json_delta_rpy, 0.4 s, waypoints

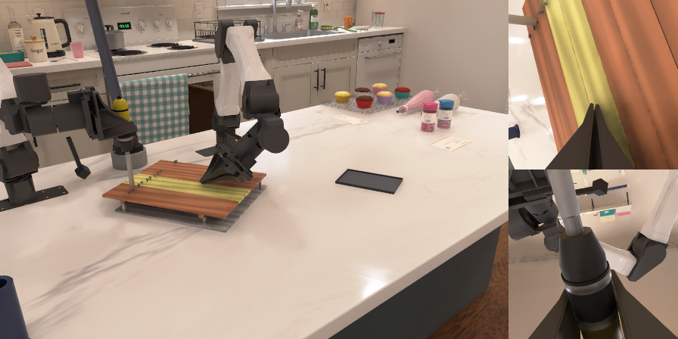R 273 -86 949, 18 98 2, -98 18 0, 32. L 353 45 814, -20 -76 -62, 16 60 -79, 2. Camera 1176 -420 1209, -75 55 -37, 60 80 -3

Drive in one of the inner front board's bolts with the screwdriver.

{"right": {"position": {"x": -0.2, "y": 0.0, "z": -0.1}, "rotation": {"roll": 0.0, "pitch": -0.1, "yaw": 0.0}, "grip": 0.29}, "left": {"position": {"x": 0.0, "y": 0.2, "z": 0.0}, "rotation": {"roll": 0.1, "pitch": 0.0, "yaw": 0.0}}}
